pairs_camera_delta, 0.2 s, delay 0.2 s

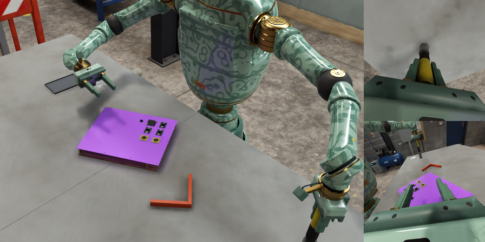R -285 -115 1400, 68 61 -40, -71 42 -57, 60. L 352 261 976, -3 78 62, -2 -62 78, 30. Base. Camera 972, 4 -78 -63

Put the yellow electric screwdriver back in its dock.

R: position x=+0 y=+0 z=+0 rotation rx=-0.1 ry=+0.0 rz=+0.0 | L: position x=+0 y=+4 z=+4 rotation rx=+0.0 ry=-0.1 rz=+0.0 grip=-10 | base forward=+0 left=+0 turn_left=+0.0
